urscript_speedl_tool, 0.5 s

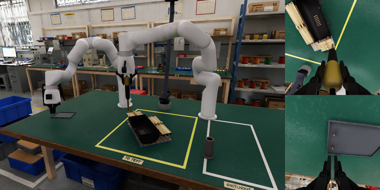R -658 473 1164, 1 97 -26, 100 0 3, 7. L -100 240 1048, 0 100 -1, -100 0 5, 34. Camera 530, -1 30 95, 100 2 0

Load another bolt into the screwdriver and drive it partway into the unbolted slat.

speedl(in_tool([0.012, 0.003, 0.038, 0.01, 0.00, 0.05]), a=5) # right
rq_move(229) # right
speedl(in_tool([0.002, 0.002, 0.027, 0.00, 0.00, 0.00]), a=5) # left
rq_move(255) # left
